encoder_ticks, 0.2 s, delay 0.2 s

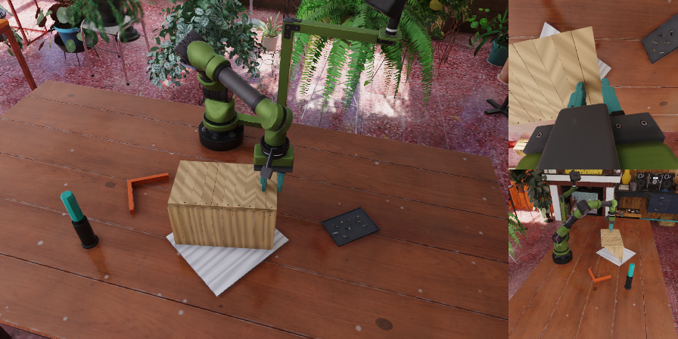R joints 4 39 62 84 -61 92 -159, 370 269 187, -1 1 -100, -20 98 1, 31. Camera 1028 377 887, -70 -17 -70, -25 97 2
2093,2486,2751,3009,1348,3098,235,31

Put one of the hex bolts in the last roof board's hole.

2086,2469,2749,2977,1349,3142,202,44
